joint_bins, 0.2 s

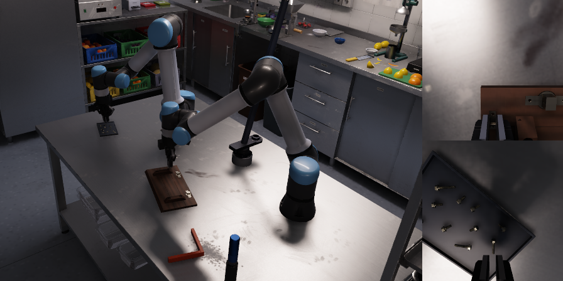R joints -56 8 131 137 95 102, 387 -697 808, -8 -3 -100, 37 -93 0, 7. L joints 51 29 101 130 90 -147, 335 -135 803, -1 1 -100, 31 95 0, 7. Camera 1267 1269 1892, -56 -67 -50, -79 62 5

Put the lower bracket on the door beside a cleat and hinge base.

128 128 128 128 128 128 26 128 129 128 129 128 128 0
